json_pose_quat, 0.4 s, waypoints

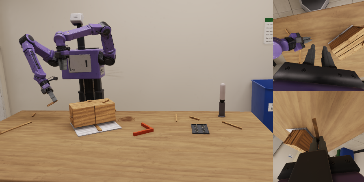R 481 -72 895, 20 56 -81, -88 -27 -40, 9. L 452 3 1121, 0 0 -100, 34 94 0, 24. Base. Camera 2128 773 1324, -97 -15 -21, -14 99 -4
{"right": {"position": [0.481, -0.072, 0.895], "rotation": [0.302, -0.793, 0.523, 0.074], "gripper": 0.009}, "left": {"position": [0.452, 0.003, 1.121], "rotation": [0.002, -0.174, -0.985, 0.000], "gripper": 0.024}, "base": [0.000, 0.000, 0.000]}

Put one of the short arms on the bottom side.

{"right": {"position": [0.483, -0.058, 0.927], "rotation": [0.360, -0.593, 0.690, 0.209], "gripper": 0.000}, "left": {"position": [0.453, 0.003, 1.120]}}
